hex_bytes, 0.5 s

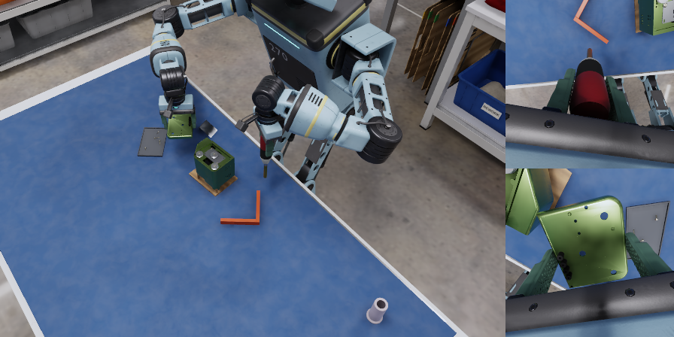R -248 1158 1124, 0 100 0, -100 0 -6, 88. L 47 1008 890, 0 100 0, -33 1 95, 37. Base. Camera 1329, 1 78 63, 100 -1 0

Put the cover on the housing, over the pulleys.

9E06597FE7FD7F53644A9800800800800800800BFF800800800
